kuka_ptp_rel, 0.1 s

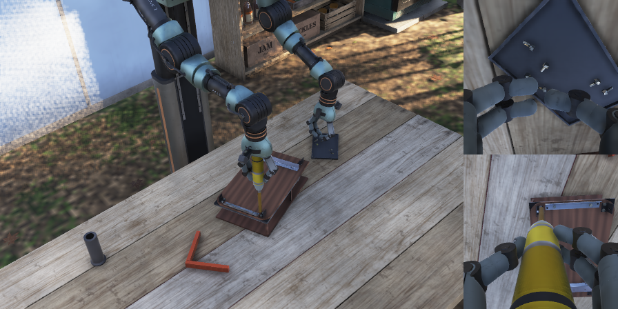R joints 44 -2 42 -1 -87 160, 629 -209 998, -1 2 -100, -93 -36 0, 24, tips 0 -21 145, 12 21 146, -12 19 147. L joints 14 5 49 16 -67 170, 435 240 789, -5 -18 -98, 100 -4 -4, 6, tips 0 12 129, 12 -11 131, -12 -11 130. Torso joints 943. Base. Camera 1531 -920 2012, -64 44 -63, 62 78 -8

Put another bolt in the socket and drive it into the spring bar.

R: PTP_REL {A1 -0.50, A2 -0.02, A3 2.30, A4 -0.03, A5 -1.80, A6 -0.04}
R: GRIP(8.6)
L: PTP_REL {A1 -0.03, A2 0.00, A3 0.05, A4 0.00, A5 -0.02, A6 0.01}
L: GRIP(5.9)
